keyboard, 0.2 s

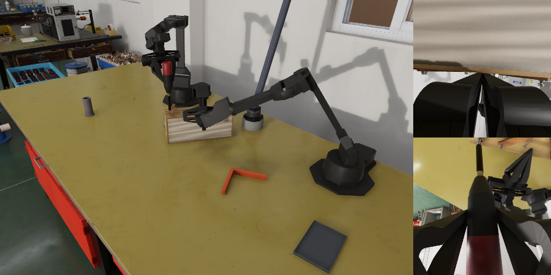R -144 376 1090, 34 67 -65, 89 -1 46, 35. L -24 529 1117, -14 31 94, -99 1 -15, 0. Camera 664, 0 50 86, 100 -1 0

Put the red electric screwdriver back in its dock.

R> a11 r7 w7 i1 e3 x10
